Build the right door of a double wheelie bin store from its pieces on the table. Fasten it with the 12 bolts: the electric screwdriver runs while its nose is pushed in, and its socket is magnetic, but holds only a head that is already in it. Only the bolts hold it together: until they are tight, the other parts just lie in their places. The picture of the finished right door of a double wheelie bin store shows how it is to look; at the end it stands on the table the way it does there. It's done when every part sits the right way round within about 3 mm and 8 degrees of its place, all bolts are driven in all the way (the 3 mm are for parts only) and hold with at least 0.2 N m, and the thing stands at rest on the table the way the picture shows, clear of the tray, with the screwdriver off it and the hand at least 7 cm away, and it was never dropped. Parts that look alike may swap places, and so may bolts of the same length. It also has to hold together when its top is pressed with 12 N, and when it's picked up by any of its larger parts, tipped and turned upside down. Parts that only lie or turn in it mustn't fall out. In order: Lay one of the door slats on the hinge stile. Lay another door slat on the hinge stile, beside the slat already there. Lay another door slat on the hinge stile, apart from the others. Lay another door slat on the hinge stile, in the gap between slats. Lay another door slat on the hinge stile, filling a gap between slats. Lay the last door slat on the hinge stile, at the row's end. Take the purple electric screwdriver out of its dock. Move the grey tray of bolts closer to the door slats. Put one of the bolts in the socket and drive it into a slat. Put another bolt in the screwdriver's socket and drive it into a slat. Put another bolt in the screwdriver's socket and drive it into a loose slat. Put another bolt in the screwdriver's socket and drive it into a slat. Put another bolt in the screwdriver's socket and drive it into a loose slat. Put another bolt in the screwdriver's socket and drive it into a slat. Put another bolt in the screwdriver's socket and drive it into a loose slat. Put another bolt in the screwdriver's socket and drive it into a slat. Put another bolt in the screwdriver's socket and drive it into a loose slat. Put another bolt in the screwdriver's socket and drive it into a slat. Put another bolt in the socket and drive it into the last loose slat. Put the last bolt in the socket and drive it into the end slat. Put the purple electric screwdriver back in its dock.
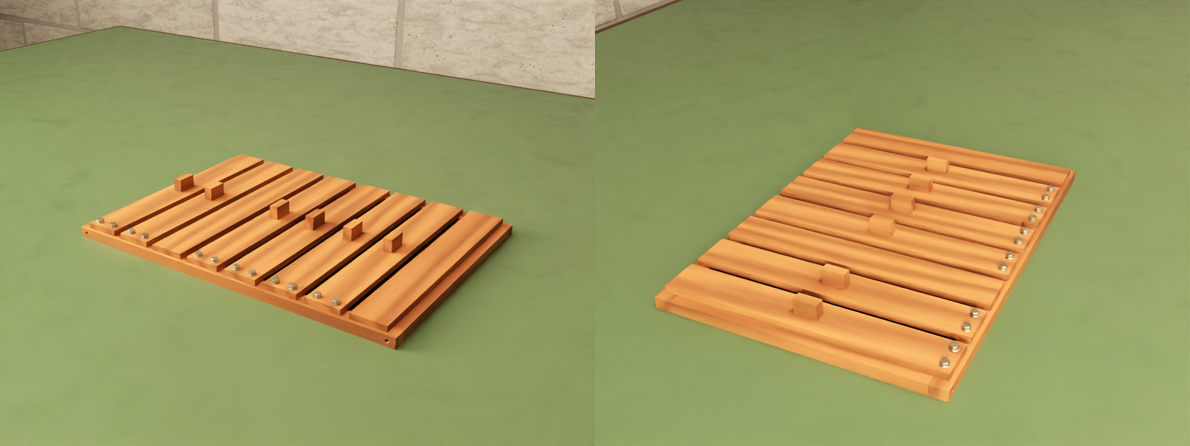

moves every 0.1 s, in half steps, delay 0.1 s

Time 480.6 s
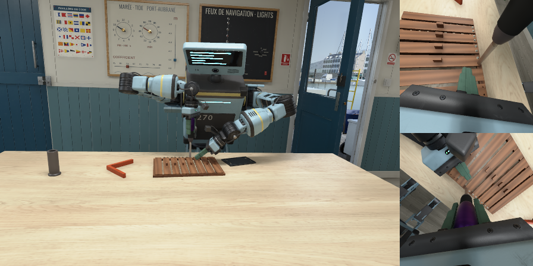C514 R492576553500600499458499409034e415520564 L499606545426567506509501600000e608539562

hold
hold
hold
hold
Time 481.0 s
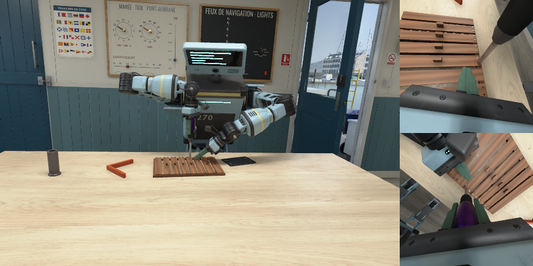C514 R492576553500600499458499409034e415520564 L499606545426567506509501600000e608539562

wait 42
R500504500
R501496502
R500490500
R500486500
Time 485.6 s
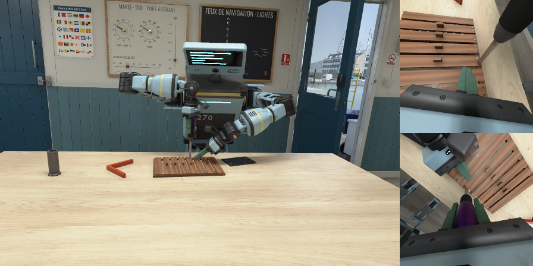C514 R492575553500600499458499409034e415519564 L499606545426567506509501600000e608539562

R500474500
R500466500
R502468499 L501498502
R502468499 L503484501500500500514
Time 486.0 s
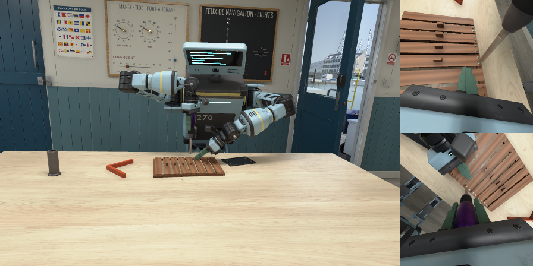C514 R492570553500600500458500409034e415517565 L499606545426567507509500600000e608539562

R500466500 L512472501492504493508
R500466500 L528470506479510481500
R498476501 L541480511467518470500
R500488500 L553496512458524461500
